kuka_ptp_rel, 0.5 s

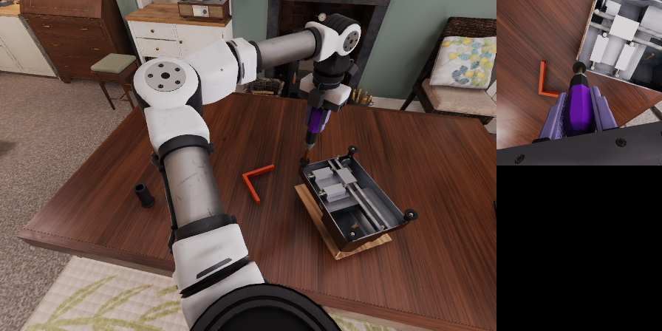R joints -39 109 89 89 71 91 -19, 781 -70 299, 0 0 -100, -52 -86 0, 29. Torso joints 664. Base. Head 11 48. Camera 246 15 694, 66 13 -74, 19 -98 0

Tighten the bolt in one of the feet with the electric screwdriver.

PTP_REL {A1 -0.21, A2 -0.06, A3 0.01, A4 0.30, A5 0.06, A6 -0.11, A7 -0.07}
GRIP(17.0)
